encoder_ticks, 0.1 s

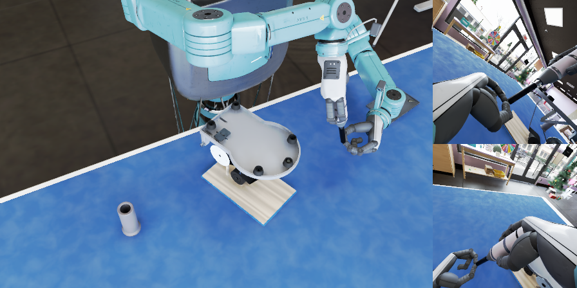R joints 114 -2 -95 93 76 -95 144, 478 79 264, 8 32 -94, 71 -68 -17, 27, tips 8 28 124, 24 68 125, 6 71 125. L joints 20 31 -19 88 120 -50 -1, 482 119 120, -22 -97 -7, -98 22 2, 0, tips 18 -40 106, 20 -54 107, 6 -45 63. Torso joints 270. Base. Camera 963 -477 980, -56 28 -78, 44 90 0
3347,2025,969,3105,2913,962,3687,27,8,28,124,24,68,125,6,71,125,2271,2405,1827,3044,3408,1474,2042,0,18,-40,106,20,-54,107,6,-45,63,270,0,0,2048

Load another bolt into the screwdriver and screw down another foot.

3345,2024,968,3104,2912,964,3689,12,12,44,120,24,61,123,6,62,121,2272,2407,1832,3035,3412,1465,2036,0,18,-38,106,20,-56,107,6,-45,64,270,0,0,2048
